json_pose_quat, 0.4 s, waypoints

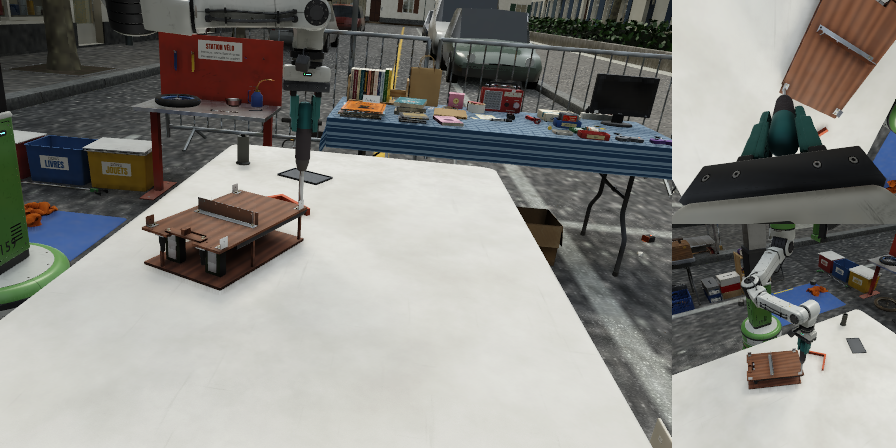R 852 -169 1028, 1 -4 -100, -97 -26 0, 32. Base. Camera 1051 -1332 1266, -9 93 -36, 99 13 7
{"arm": {"position": [0.852, -0.169, 1.028], "rotation": [0.014, 0.794, -0.608, 0.017], "gripper": 0.032}, "base": [0.000, 0.000, 0.000]}

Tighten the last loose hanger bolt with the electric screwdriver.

{"arm": {"position": [0.851, -0.169, 1.039], "gripper": 0.000}}
